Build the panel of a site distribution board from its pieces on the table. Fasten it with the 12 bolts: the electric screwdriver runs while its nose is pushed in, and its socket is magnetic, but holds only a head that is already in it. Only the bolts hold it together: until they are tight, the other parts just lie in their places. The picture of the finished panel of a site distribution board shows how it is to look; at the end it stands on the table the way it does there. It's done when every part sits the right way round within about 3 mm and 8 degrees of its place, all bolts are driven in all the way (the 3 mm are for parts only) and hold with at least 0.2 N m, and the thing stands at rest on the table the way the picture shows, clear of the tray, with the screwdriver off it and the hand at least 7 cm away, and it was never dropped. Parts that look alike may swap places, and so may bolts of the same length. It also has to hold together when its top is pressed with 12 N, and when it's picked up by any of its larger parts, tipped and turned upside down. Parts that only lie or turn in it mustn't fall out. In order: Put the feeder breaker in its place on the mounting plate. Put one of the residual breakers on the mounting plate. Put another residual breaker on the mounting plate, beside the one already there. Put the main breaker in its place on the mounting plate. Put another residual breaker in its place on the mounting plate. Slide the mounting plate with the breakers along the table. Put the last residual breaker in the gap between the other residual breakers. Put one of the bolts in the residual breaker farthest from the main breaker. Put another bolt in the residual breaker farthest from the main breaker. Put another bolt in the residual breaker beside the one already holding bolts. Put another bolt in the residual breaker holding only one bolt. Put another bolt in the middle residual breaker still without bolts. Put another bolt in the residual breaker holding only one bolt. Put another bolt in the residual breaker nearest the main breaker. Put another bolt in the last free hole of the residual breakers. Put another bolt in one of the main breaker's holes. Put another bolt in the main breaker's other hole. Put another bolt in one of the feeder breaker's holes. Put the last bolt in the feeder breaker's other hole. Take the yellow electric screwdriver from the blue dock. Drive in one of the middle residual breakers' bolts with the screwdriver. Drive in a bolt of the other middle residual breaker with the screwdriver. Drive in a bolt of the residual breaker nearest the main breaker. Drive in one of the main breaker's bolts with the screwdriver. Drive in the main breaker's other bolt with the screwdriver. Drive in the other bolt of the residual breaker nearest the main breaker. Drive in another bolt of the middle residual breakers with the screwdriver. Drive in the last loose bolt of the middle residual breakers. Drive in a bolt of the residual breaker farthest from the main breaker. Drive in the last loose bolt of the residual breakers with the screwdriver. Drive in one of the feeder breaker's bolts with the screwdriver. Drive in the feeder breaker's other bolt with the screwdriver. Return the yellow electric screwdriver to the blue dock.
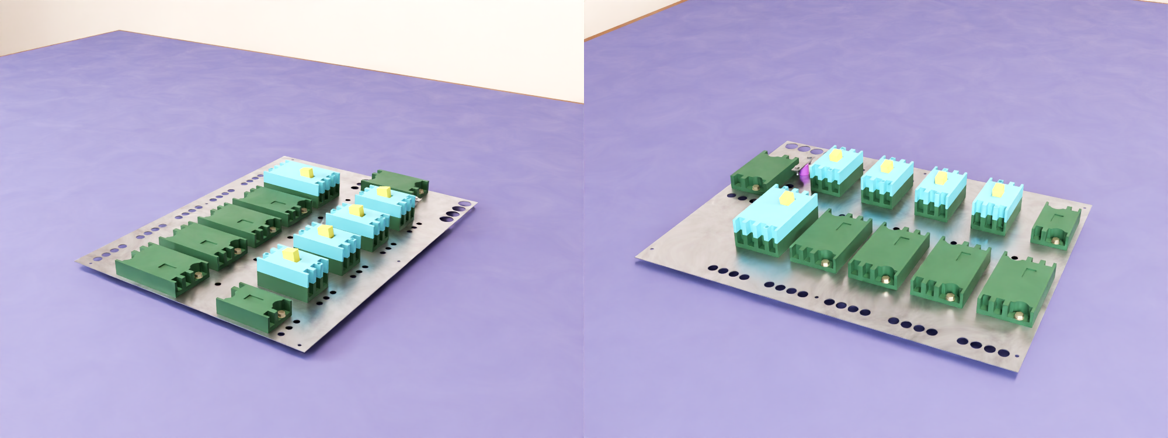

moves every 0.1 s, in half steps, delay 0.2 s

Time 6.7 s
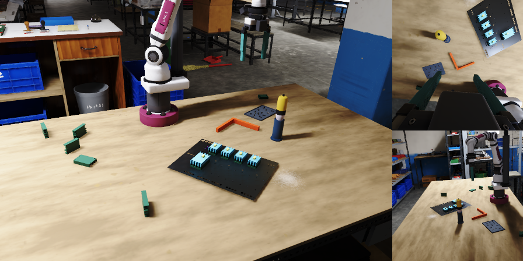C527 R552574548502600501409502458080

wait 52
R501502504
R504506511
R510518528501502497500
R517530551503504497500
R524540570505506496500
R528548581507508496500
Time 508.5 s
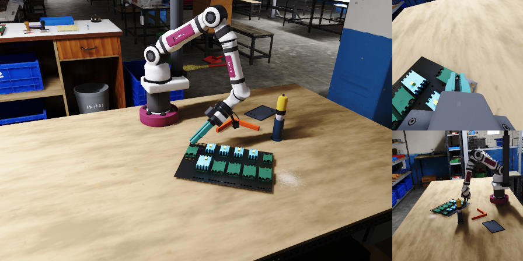C527 R497639504435567464474524593010

R564498565519488449500
R570502569522486452500
R573502572524488458500
R575504572524490464500
R574506574522490471500
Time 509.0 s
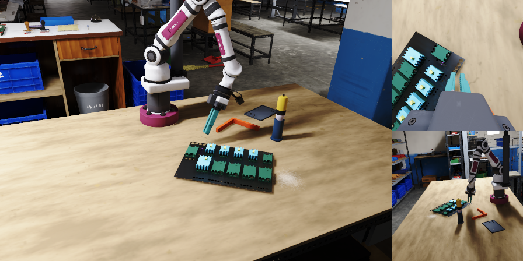C527 R515637522476593472472521594010

R572506575518490479500
R574506574514492485500
R574506574509496490500
R574506576508498491500
R574506576508498491500
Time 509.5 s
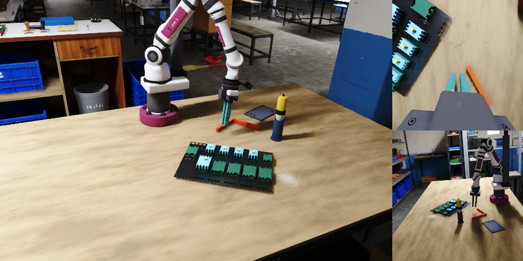C527 R534639542494598483468514594010

R574506574508500493500
R574506574509504495500
R574506574509504495500
R574504574506506494500
R574504574504508494500
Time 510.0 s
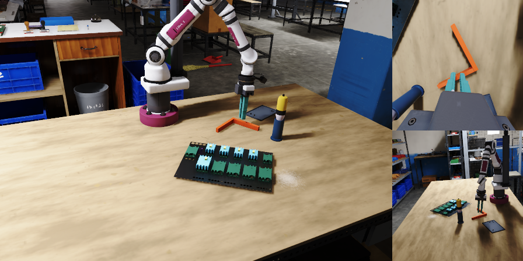C527 R552640560498599488470511595010

R574506574505510496500
R574506574505512496500
R574506574505512496500
R573506572507512496500
R567508568509514497500
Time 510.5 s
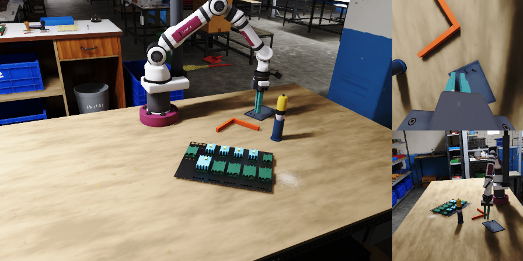C527 R573641581500600491479509597010

R557510557512512498500
R543512540509508497500
R524510521506506498500
R512508511
hold
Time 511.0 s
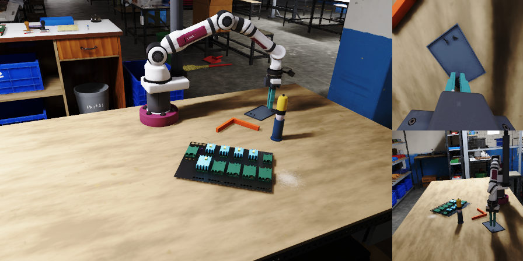C527 R585643594500600497488503599010

hold
hold
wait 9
R500502500
R500506500
R500510500
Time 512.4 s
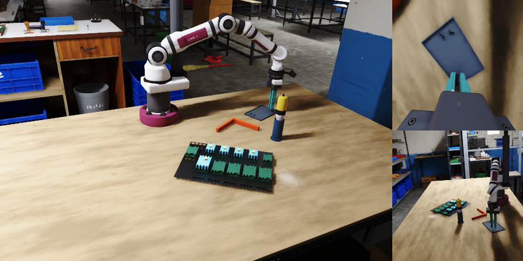C527 R586644595500600498489502599010

R500516500
R500516500
R499510498
R500504500
R500502500
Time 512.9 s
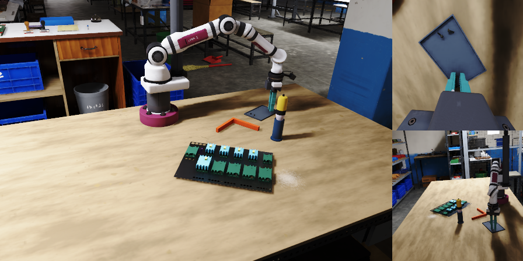C527 R586648595500600498489502599010

hold
hold
hold
R500500500500500500490
hold
hold
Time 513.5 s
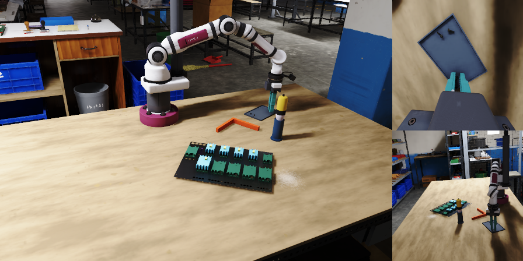C527 R586648594500600498489502599009

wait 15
R500498500
R500494500
R496488493500492500500
R491482486500482500500
R482480472500468500500
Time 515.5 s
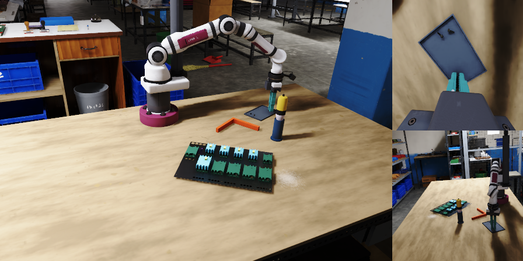C527 R586647594500600498487502599006

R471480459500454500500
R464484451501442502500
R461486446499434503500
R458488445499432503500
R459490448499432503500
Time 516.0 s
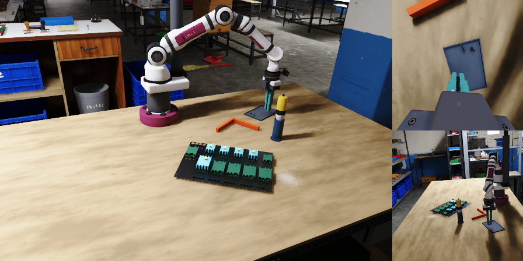C527 R579642583502600499444502583006

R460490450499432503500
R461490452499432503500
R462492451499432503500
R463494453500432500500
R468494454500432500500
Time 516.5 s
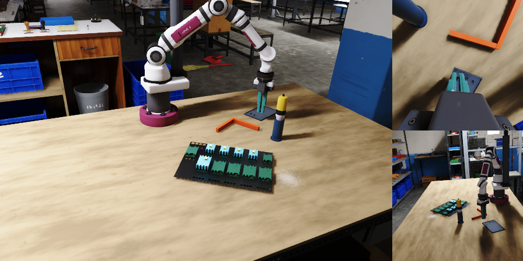C527 R569639570502600500406502534006

R473494456499432503500
R478496459499432503500
R480496458498432501500
R482498460498432501500
R481498462500432500500
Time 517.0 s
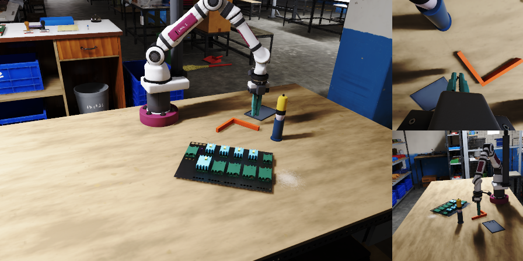C527 R562638559502600501404502470006

R480498460500432500500
R480498460498432501500
R479498463499432503500
R477498463499432503500
R475498464500432500500
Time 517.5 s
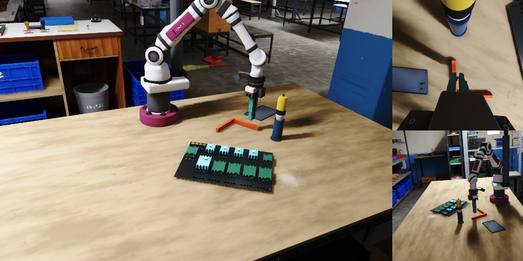C527 R556637548501600502446502416006

R475498464500432500500
R478498465498432501500
R480498465498432501500
R483500461500432500500
R489502461500434500500
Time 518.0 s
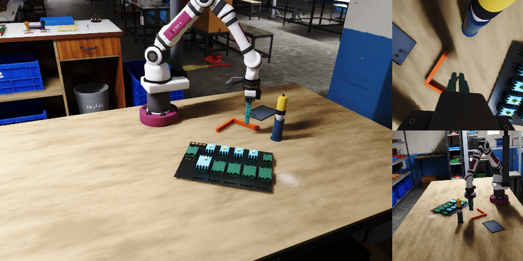C527 R549637540500600502501502400006

R493502460498434501500
R494504458497432499500
R496506457499432498500
R496506457500432500500
R496506457498432501500
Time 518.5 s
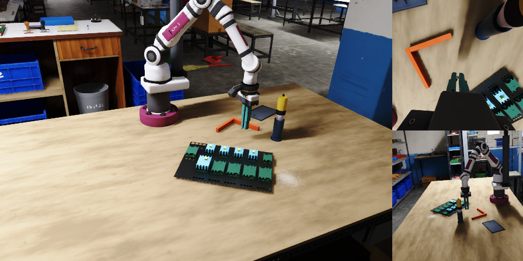C527 R546638529499600502560502420006

R496506457497432499500
R498508456499432498500
R498510456500436500500
R497512461498446501500
R498516469497458499500
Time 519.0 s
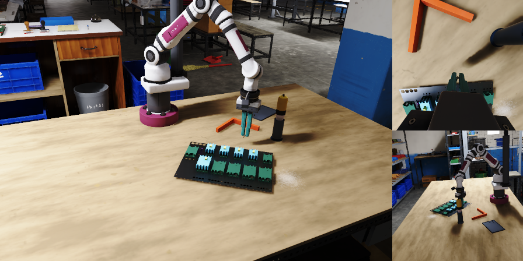C527 R545640516498600501596502471006

R499516479499474498500
R499512490
R501506496500498500500
hold
hold
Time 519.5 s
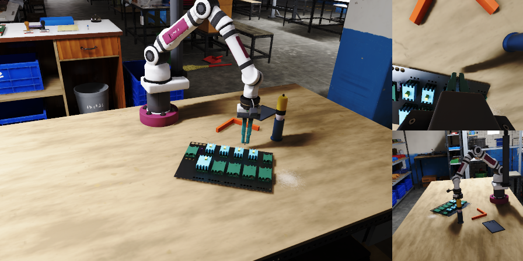C527 R545643511498600501600502492006

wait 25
R499500498
R499502496
R498506494
R498510488
R497512484
R496512489
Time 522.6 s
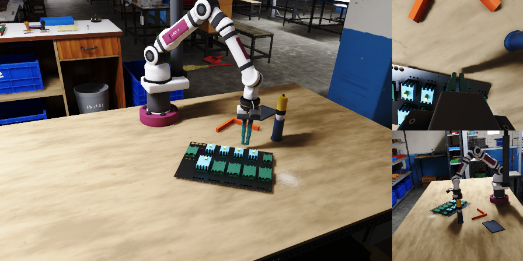C527 R544644509498600501600502492006

R497512492497498499500
R499508496
R499504498500500500500
R500500500
hold
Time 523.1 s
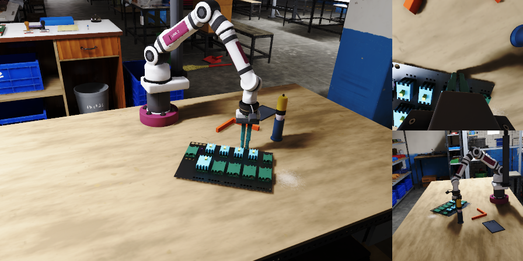C527 R544647507498600500600501493006

hold
hold
R500500500500500500514
R500500500500500500505
hold
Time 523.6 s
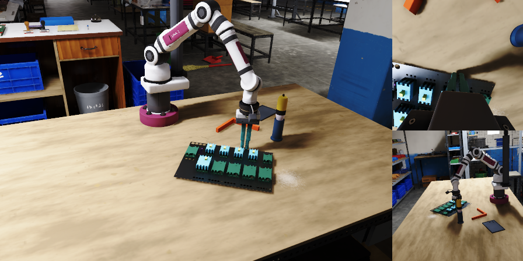C527 R544647508498600500600502493006

hold
hold
hold
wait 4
R500500500498500501500
R500500500494502502500
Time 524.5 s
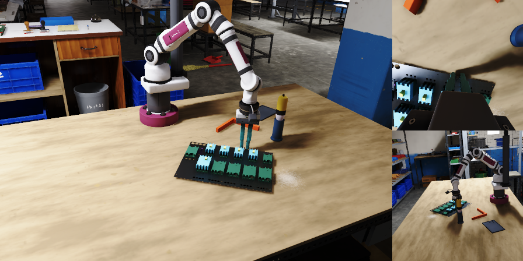C527 R544647508498600500600502493011

R500500500488504502500
R500500500478506503500
R502502499470510504500
R503502501465512503500
R503500501463510504500
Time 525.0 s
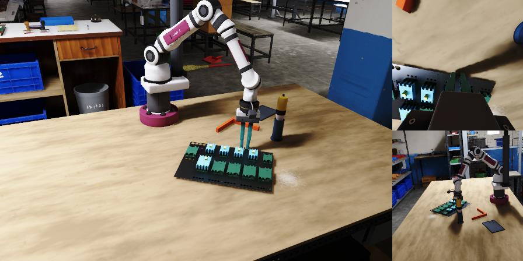C527 R544647507496599485599502487011

R502500499466510505500
R499502498468510506500
R497502499472506505500
R500500500480502503500
R500502500488502502500
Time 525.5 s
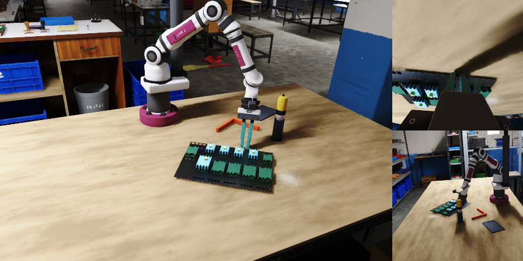C527 R544647508489589457598502479011

R500502500494502502500
R500500500
R500498500498500501500
hold
R500500500
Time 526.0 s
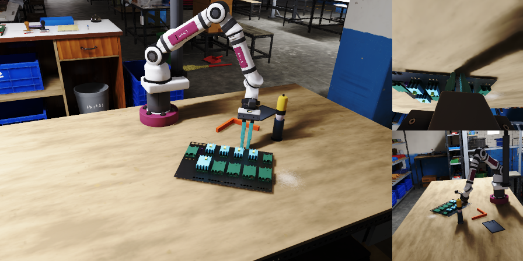C527 R544648508488586451598501478011

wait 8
R500500500500500500489
hold
hold
hold
hold
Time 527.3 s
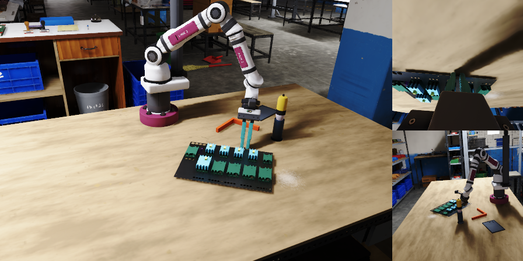C527 R544648508488586451598501478006

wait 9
R500498500
R500494500
R495484497503502497500
R488472496508506493500
R476460491519514487500
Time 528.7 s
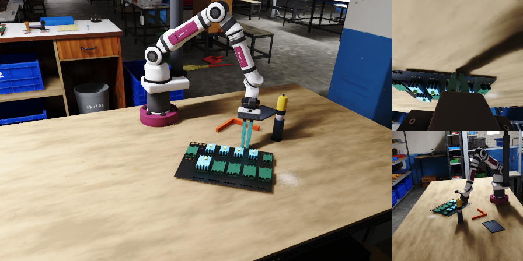C527 R543645507489587453597500477006

R464450487527524480500
R454448482535532473500
R444452477541536471500
R441460476543538471500
R442470477543540471500
